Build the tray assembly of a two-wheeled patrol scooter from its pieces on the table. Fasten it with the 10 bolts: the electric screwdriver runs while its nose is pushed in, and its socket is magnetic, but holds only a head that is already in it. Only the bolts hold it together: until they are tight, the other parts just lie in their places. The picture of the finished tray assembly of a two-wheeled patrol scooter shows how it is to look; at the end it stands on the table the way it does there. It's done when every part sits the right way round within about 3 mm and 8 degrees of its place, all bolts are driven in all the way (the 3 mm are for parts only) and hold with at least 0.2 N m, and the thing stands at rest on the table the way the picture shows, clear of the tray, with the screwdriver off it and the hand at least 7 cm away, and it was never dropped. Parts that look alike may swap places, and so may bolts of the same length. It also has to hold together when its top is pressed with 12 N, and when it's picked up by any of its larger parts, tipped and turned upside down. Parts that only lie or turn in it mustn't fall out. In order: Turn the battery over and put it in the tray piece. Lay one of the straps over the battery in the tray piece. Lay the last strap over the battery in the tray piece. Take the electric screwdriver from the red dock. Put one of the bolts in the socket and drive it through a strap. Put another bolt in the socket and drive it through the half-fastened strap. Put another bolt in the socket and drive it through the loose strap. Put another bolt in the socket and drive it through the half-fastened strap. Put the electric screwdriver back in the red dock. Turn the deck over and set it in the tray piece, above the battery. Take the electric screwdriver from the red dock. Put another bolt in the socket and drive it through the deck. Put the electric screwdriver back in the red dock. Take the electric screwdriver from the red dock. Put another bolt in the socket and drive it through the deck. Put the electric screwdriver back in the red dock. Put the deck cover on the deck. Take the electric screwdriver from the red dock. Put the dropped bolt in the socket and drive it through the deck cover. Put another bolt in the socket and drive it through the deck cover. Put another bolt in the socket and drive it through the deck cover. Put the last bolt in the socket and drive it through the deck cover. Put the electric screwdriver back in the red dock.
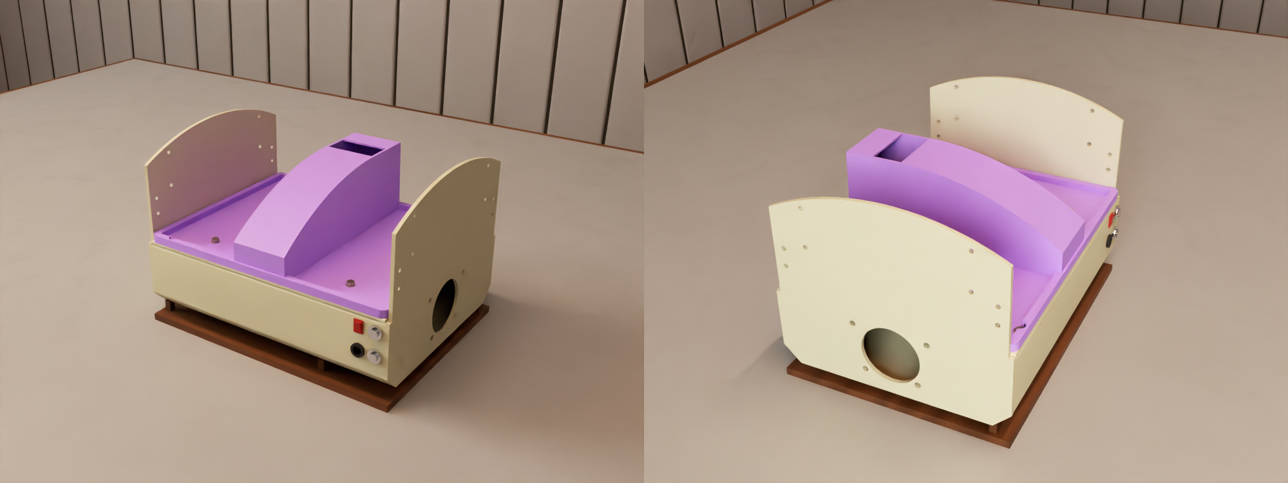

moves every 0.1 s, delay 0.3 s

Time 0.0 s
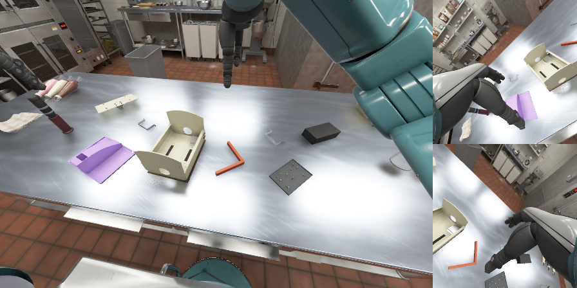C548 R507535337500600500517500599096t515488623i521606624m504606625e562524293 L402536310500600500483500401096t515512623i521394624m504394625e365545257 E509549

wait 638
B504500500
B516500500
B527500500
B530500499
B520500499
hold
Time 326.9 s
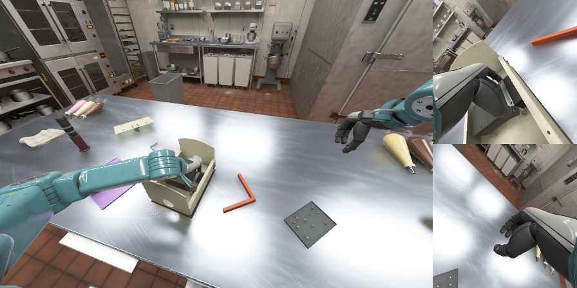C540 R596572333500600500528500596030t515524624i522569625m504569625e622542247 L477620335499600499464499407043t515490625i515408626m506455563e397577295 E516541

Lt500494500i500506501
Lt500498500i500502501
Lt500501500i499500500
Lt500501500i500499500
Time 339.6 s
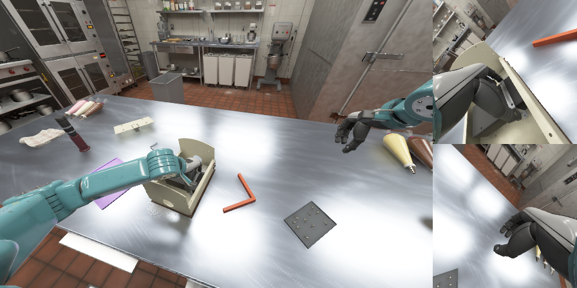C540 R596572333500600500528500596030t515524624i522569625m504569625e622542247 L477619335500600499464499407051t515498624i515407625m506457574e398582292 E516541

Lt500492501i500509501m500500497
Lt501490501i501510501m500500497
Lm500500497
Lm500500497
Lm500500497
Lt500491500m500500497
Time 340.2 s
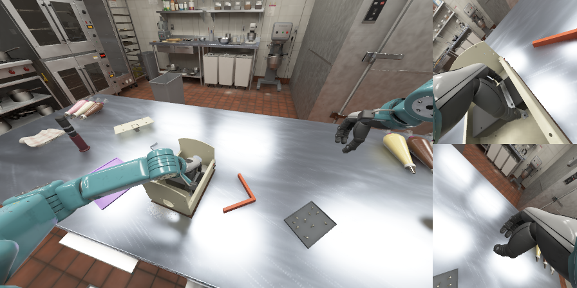C540 R596572333500600500528500596030t515524624i522569625m504569625e622542247 L477619335500600499464499407049t515497625i515408625m506457571e399582292 E516541

Lm500500497
Lm500500497
Lm500500497
Lt501491500i500509500m500499498
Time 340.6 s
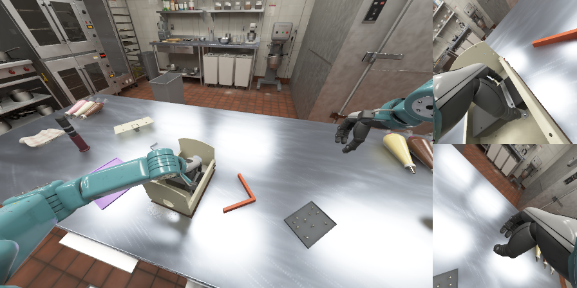C540 R596572333500600500528500596030t515524624i522569625m504569625e622542247 L477619335500600499464499407049t515497625i516408625m506457567e399582292 E516541

hold
Lm500499499
L500499500m500499499
L500497500
L500495500
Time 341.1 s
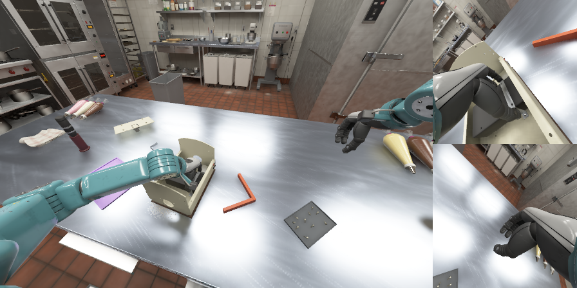C540 R596572333500600500528500596030t515524624i522569625m504569625e622542247 L477619335500600499464499407049t515497624i515408625m506456563e399582292 E516541

L500496500
L500498500
hold
hold
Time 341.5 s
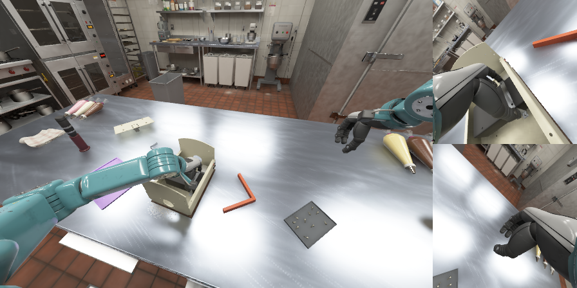C540 R596572333500600500528500596030t515524624i522569625m504569625e622542247 L478618335500600499464499407050t515497624i515408625m506455563e399582292 E516541

hold
hold
Lt500491500
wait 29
Li500510501
hold
hold
hold
hold
hold
hold
hold
hold
hold
hold
hold
hold
hold
hold
hold
hold
hold
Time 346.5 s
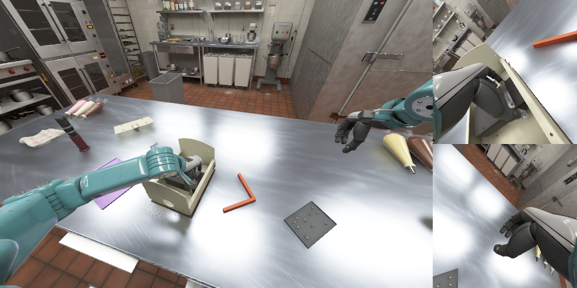C540 R596572333500600500528500596030t515524624i522569625m504569625e622542247 L478618335500600499464499407050t515497624i515408625m506455563e399582292 E516541

hold
hold
Lt499491500
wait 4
Lt501491501
hold
hold
hold
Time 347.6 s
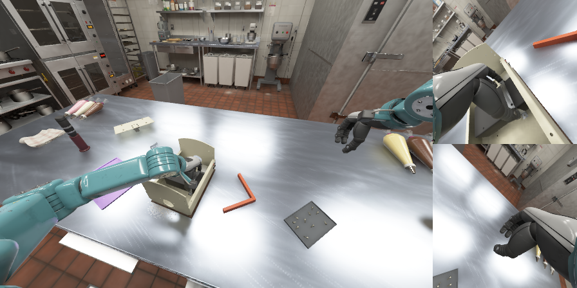C540 R596572333500600500528500596030t515524624i522569625m504569625e622542247 L478618335500600499464499407050t514497624i515408625m506455563e399582292 E516541

hold
Lt500491500
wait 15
Lt501491500
hold
hold
hold
hold
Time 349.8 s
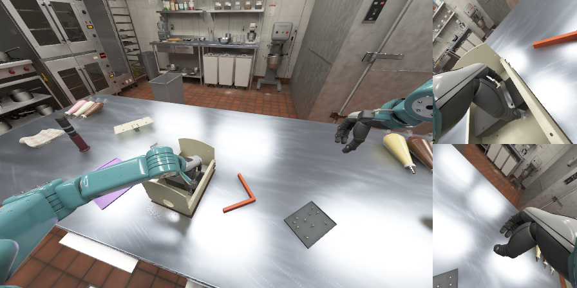C540 R596572333500600500528500596030t515524624i522569625m504569625e622542247 L478618335500600499464499407050t515497624i515409625m506455563e399582292 E516541

hold
hold
Lt500491500
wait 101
Li501509501
hold
hold
Lt499491500
hold
hold
Lt501491500
hold
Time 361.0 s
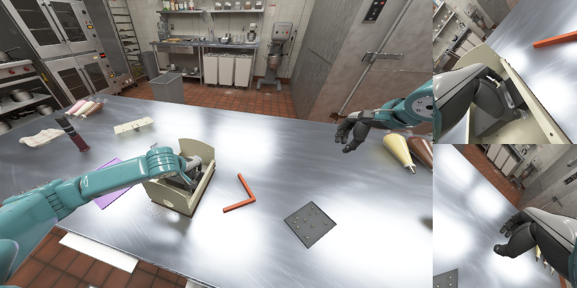C540 R596572333500600500528500596030t515524624i522569625m504569625e622542247 L478618335500600499464499407050t515497624i516408626m506455563e399582292 E516541

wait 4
Lt501491501
hold
hold
Li500509500
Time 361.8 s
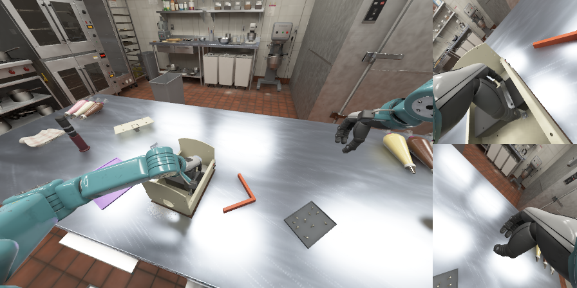C540 R596572333500600500528500596030t515524624i522569625m504569625e622542247 L478618335500600499464499407050t514496624i516408626m506455563e399582292 E516541

hold
hold
hold
hold
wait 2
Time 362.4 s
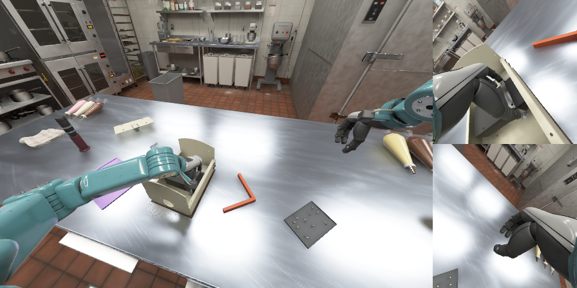C540 R596572333500600500528500596030t515524624i522569625m504569625e622542247 L478618335500600499464499407050t515497625i515408625m506455563e399582292 E516541

hold
Lt501491500
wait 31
Lt500491500
L500501500500501500500
L499502500
L499502500
L500502500500500499500
L500503500
L500503500
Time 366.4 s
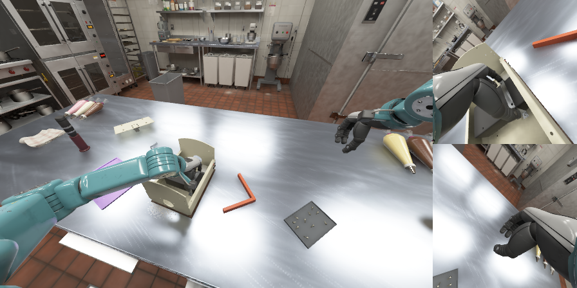C540 R596572333500600500528500596030t515524624i522569625m504569625e622542247 L477618335500600499463499407050t515497624i515408625m506455563e398582292 E516541

L500503500
L500503500
hold
L500500500
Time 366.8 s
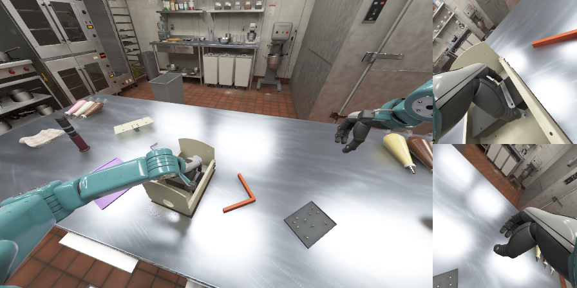C540 R596572333500600500528500596030t515524624i522569625m504569625e622542247 L477620335501600499463500407050t515497624i515408625m506455563e398582292 E516541

hold
hold
L500500500
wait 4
Lt500494501i500507501
Lt500498500i500502500
Lt500501500i500499500
Lt500501500i500499500
Lt500502500i500498500
Lt500502500i500498500
Lt500506500i500495500m500501502
Lt500509500i500493500m500501506
Lt500507500m500502507
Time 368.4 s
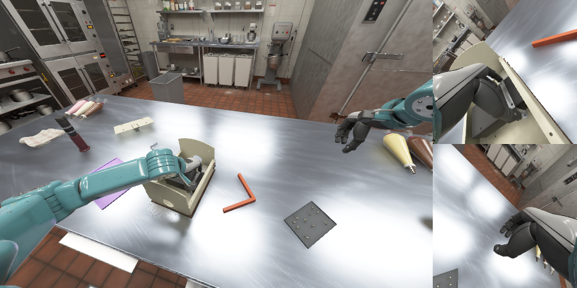C540 R596572333500600500528500596030t515524624i522569625m504569625e622542247 L478620335501600499463500407054t515499624i515406625m506455563e398582292 E516541

Lm500501507
Lm500500506
hold
hold
hold
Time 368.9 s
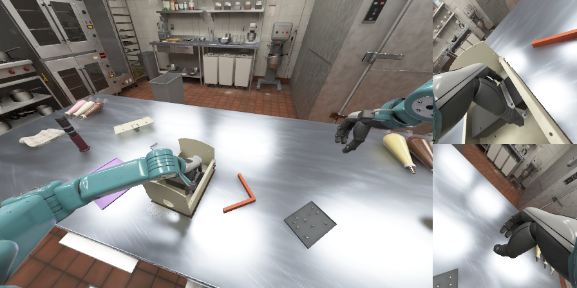C540 R596572333500600500528500596030t515524624i522569625m504569625e622542247 L478620335501600499463500407065t515508624i515398625m506457570e398582292 E516541

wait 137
L500498500
L500489500
L501478500
L501467498
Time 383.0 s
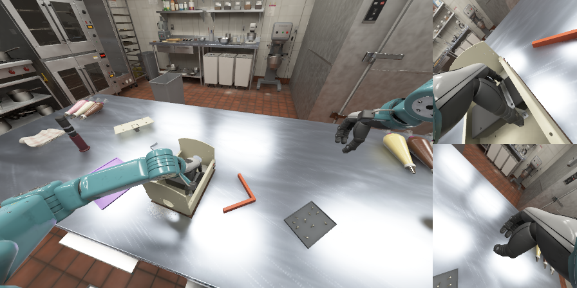C540 R596572333500600500528500596030t515524624i522569625m504569625e622542247 L477620335501600499463500407065t515508624i515398625m506456574e398582292 E516541

L501459498
L501454499
L501454500
L500454499
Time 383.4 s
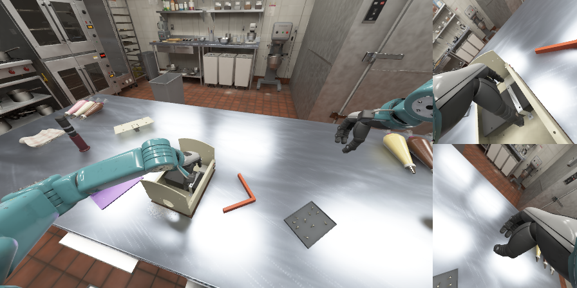C540 R596572333500600500528500596030t515524624i522569625m504569625e622542247 L478609335501600499463500407065t515508624i515398625m506456574e399580294 E516541

L500455499
L500456499e508475517
L500460500e503468516
L499469501e499469511
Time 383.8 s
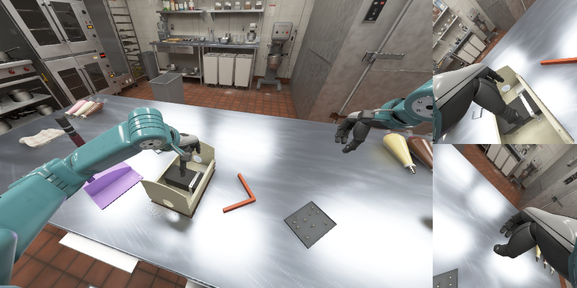C540 R596572333500600500528500596030t515524624i522569625m504569625e622542247 L478589335501600499463500407065t515508624i515398625m506456574e402573301 E516541

L500479502e498477506
L500490501
hold
hold
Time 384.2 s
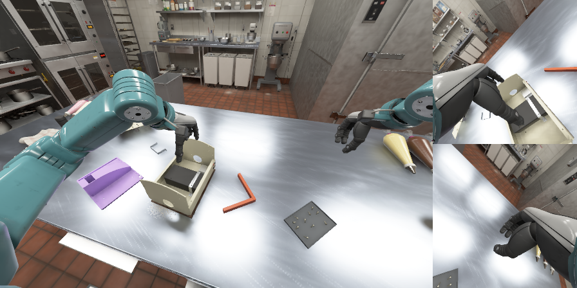C540 R596572333500600500528500596030t515524624i522569625m504569625e622542247 L478574335501600499463500407065t515508624i515398625m506456574e404561307 E516541

L500500501
hold
hold
hold
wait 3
